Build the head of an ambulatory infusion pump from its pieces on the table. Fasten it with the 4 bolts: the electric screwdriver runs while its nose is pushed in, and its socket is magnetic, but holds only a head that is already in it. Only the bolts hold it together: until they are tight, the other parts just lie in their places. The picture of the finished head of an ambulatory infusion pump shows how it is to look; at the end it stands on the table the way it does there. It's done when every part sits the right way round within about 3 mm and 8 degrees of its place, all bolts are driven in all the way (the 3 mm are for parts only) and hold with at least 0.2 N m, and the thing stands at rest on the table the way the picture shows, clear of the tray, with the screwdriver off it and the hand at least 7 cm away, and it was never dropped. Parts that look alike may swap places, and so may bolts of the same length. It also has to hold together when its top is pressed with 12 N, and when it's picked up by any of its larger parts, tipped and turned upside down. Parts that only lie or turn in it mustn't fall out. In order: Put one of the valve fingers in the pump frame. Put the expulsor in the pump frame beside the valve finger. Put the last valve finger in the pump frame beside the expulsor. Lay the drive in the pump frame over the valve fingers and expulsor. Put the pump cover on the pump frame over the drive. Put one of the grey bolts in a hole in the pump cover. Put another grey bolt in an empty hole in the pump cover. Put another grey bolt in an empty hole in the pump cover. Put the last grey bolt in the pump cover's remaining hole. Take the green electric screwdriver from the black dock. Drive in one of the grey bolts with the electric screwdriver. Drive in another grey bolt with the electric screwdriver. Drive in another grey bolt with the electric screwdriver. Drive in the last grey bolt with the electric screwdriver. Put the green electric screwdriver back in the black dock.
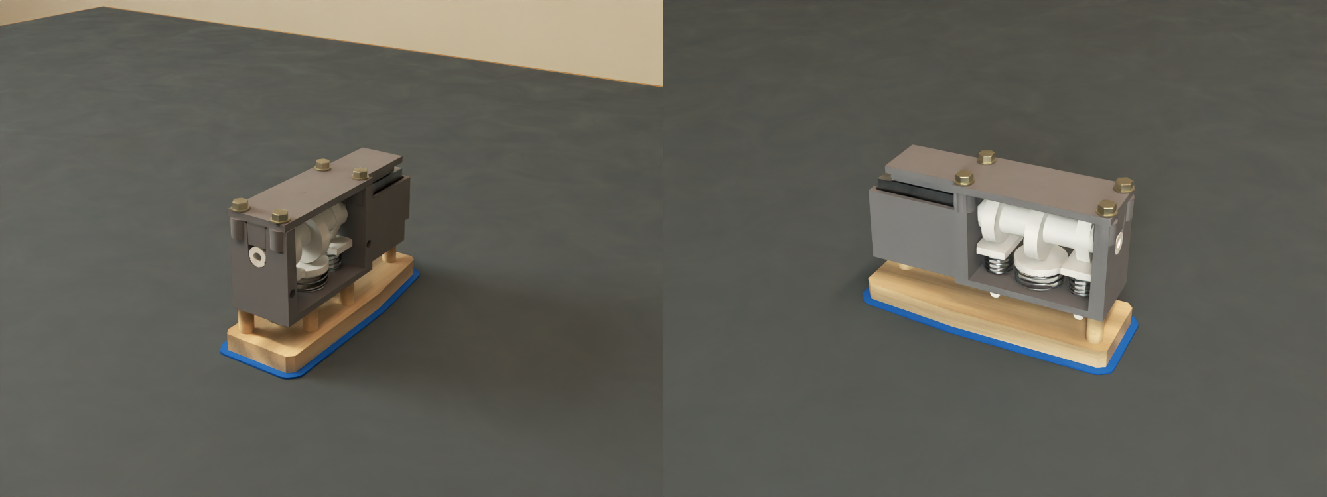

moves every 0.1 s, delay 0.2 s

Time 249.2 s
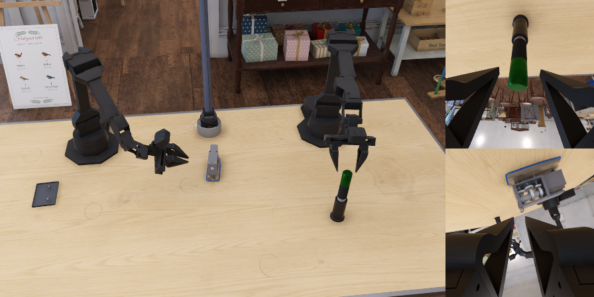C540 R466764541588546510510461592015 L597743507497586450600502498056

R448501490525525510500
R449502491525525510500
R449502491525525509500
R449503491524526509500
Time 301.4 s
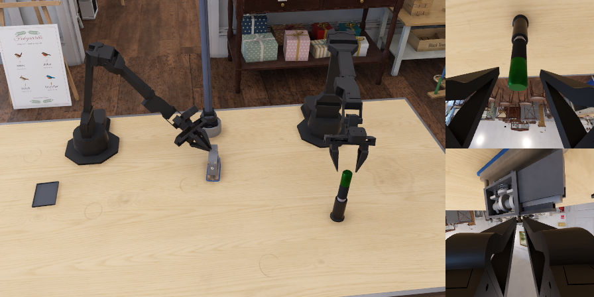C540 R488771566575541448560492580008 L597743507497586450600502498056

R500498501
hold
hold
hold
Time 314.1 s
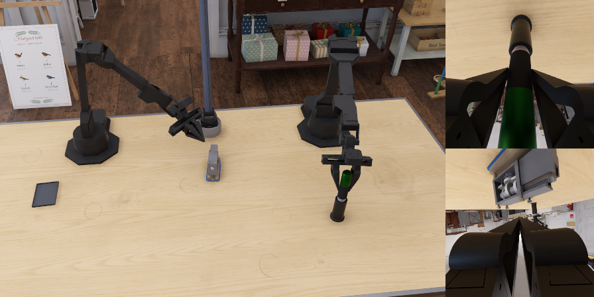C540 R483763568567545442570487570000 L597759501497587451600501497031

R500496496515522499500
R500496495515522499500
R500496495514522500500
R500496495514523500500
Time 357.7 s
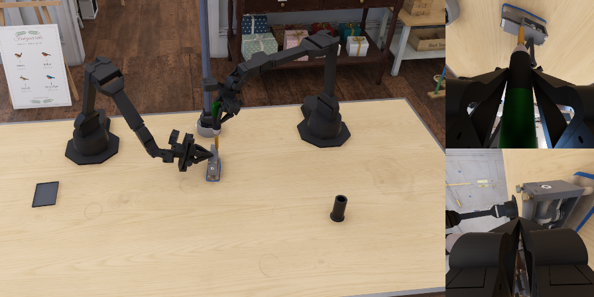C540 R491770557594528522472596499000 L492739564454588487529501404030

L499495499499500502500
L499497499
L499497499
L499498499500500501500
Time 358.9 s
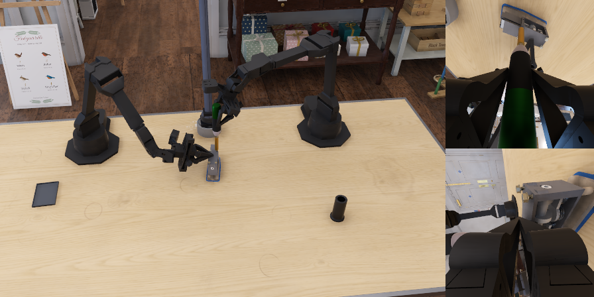C540 R491770557594528522472596499000 L492740564453588487529501404030

L502502501501500499500
L501501502
L499501502501500500500
L498501502
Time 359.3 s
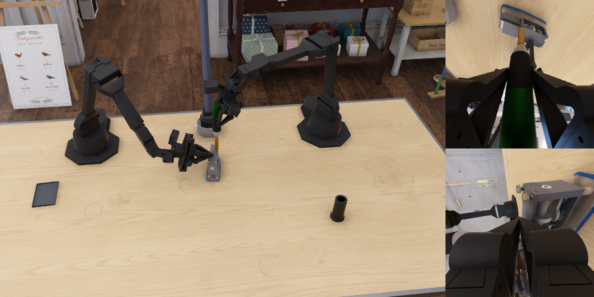C540 R491770557594528522472596499000 L493740564454588487529501404030

L498500502
L499501502500500500500
L500502502500500499500
L501502502
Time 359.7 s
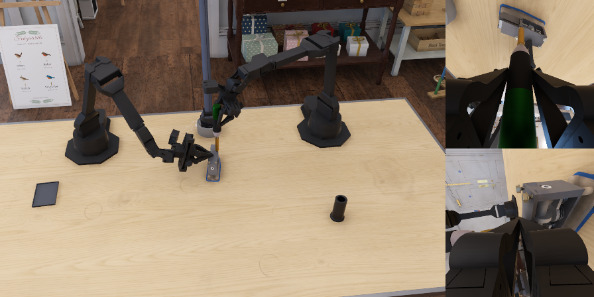C540 R491770557594528522472596499000 L493740563453587487529501404030

L502502501500500498500
L503502499
L501501498500500500500
hold
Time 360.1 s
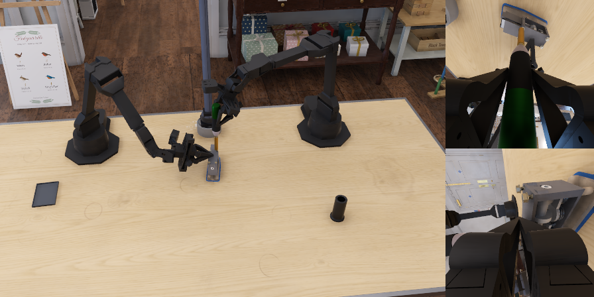C540 R491770557594528522472596499000 L492740564454588487529501404030

hold
hold
hold
hold
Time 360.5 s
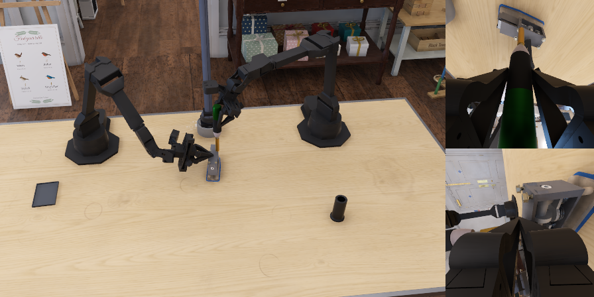C540 R491770557594528522472596499000 L493740563454587486530500404030

L498499504
L497493500500500501500
L497486498499500502500
L497483498500500502500
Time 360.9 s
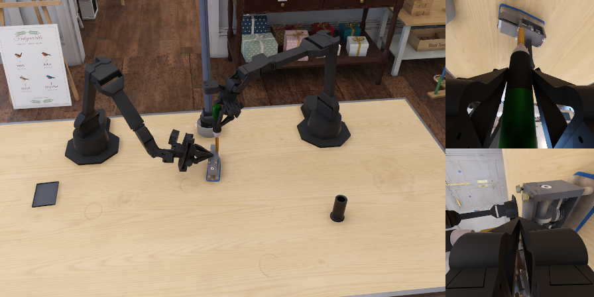C540 R491770557594528522472596499000 L493740563454587486530501404030

L496480498
L495476500
L496474502499500502500
L497472503499500503500
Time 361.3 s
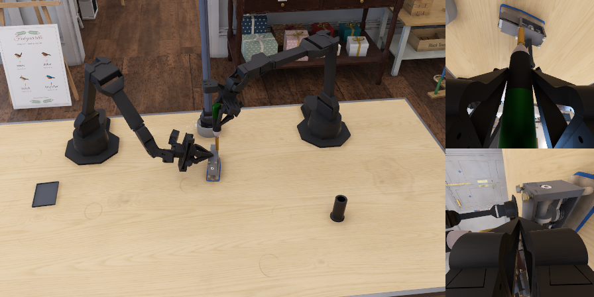C540 R491770557594528522472596499000 L492738563454588487529501404030

L497472504
L497476503498501504500
hold
hold
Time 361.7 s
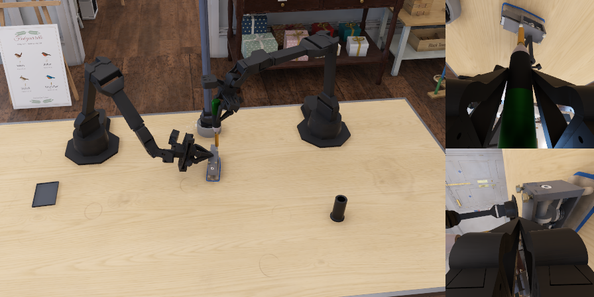C540 R491770557594528522472596499000 L492734563455588487529501404030

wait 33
L499485500
L500489500
L500493500498500503500
L500496500
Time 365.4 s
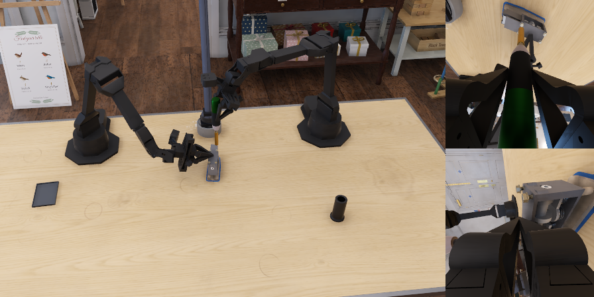C540 R491770557594528522472596499000 L492734564454588487529501404030

L500496500
L499497501
L499496500
L500495500499500504500
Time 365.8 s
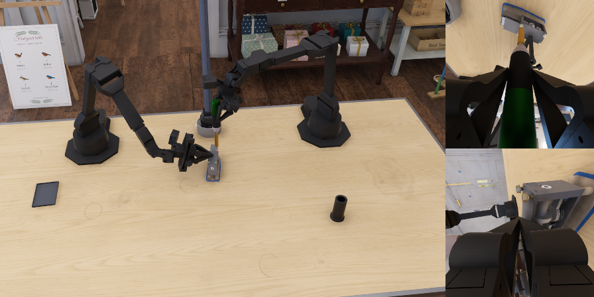C540 R491770557594528522472596499000 L492736564455588487529501404030

L500493500
L500492500
L499492499
L499495499499500502500
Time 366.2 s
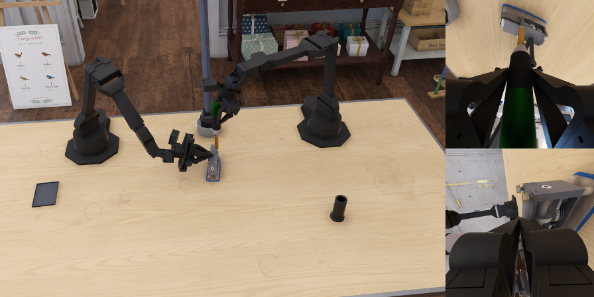C540 R491770557594528522472596499000 L492739564454588488529502404030

L498497499
L499498499
L499499499499500501500
L499499500
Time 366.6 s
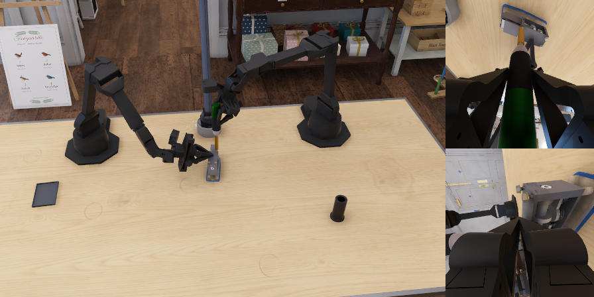C540 R491770557594528522472596499000 L492740564454588488529502404030

L500500500500500500500
L500501500
L500502500
hold
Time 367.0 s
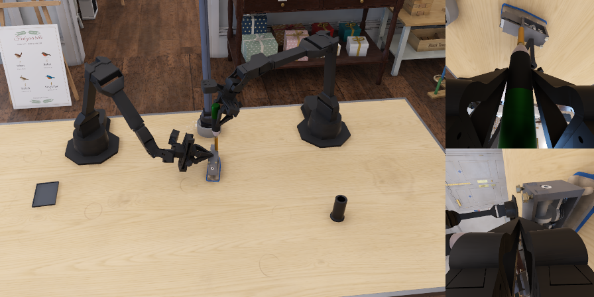C540 R491770557594528522472596499000 L492740564454588487529501404030

L501503501
L501503502501500499500
L501502501
L500501500500500500500
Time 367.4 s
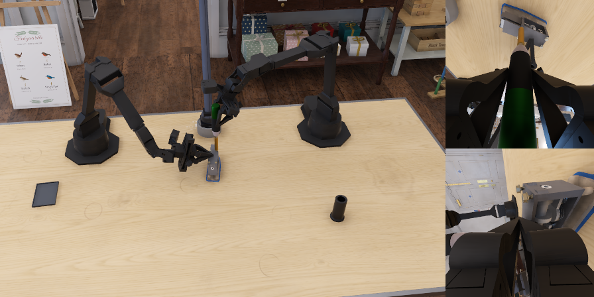C540 R491770557594528522472596499000 L492740564454588487529501404030

L500500499
L499500500499500500500
L500500500
L501500500499500499500
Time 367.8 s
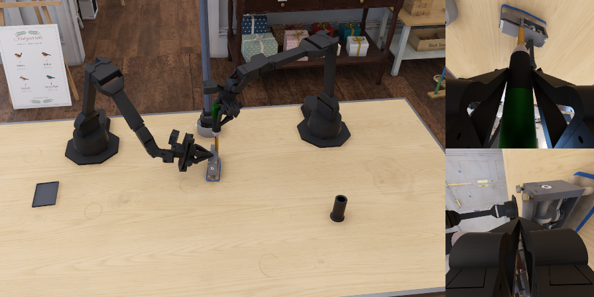C540 R491770557594528522472596499000 L492741563454588487529501404030

L502500501500500499500
L502500501501500499500
L502500502
L501499502501500500500
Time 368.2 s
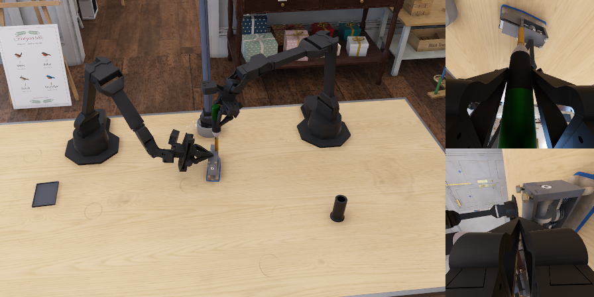C540 R491770557594528522472596499000 L492741564455588487529501404030

L500499501
L500500500
L501500500500500500500
hold
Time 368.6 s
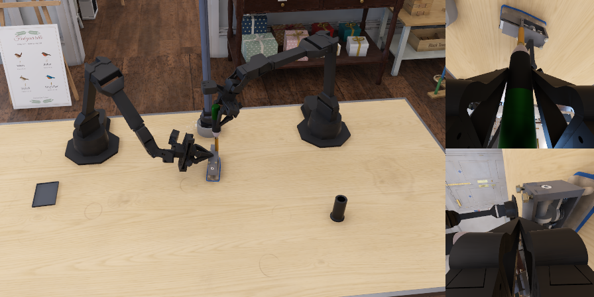C540 R491770557594528522472596499000 L492741564454588487529501404030

hold
hold
hold
hold
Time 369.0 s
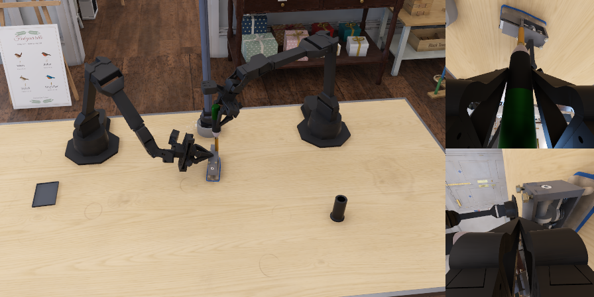C540 R491770557594528522472596499000 L492741564454588487529501404030

L500500500
L500501500500499500500
L499502501
L500503501
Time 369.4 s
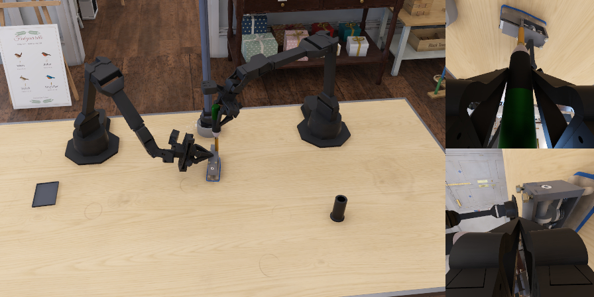C540 R491770557594528522472596499000 L492741564454588487529501404030

L500504501500500499500
L501505500
L501505500
hold
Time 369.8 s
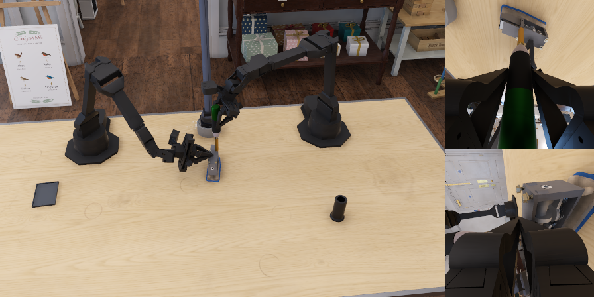C540 R491770557594528522472596499000 L492741563455588487529501404030

L501505500501500499500
L500505501
hold
hold
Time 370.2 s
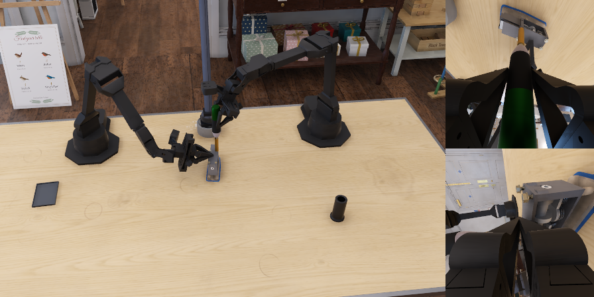C540 R491770557594528522472596499000 L492741563455588487529501404030

hold
hold
hold
L501505501
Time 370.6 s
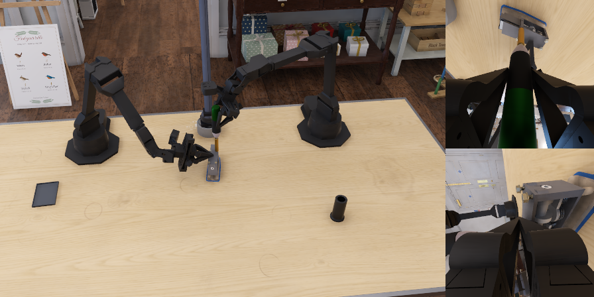C540 R491770557594528522472596499000 L492742563455588487529501404030

hold
hold
hold
hold
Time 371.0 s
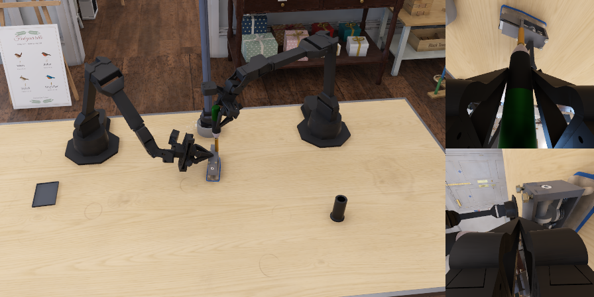C540 R491770557594528522472596499000 L492742563455588487529501404030

L500505501
hold
hold
hold
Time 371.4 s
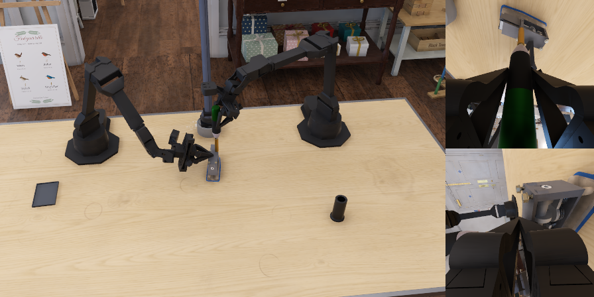C540 R491770557594528522472596499000 L492742563455588487529501404030

L501505501
hold
hold
hold
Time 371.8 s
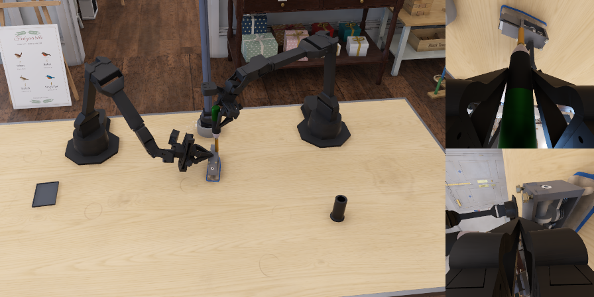C540 R491770557594528522472596499000 L492742563455588487530501404030

L501505501
hold
hold
hold
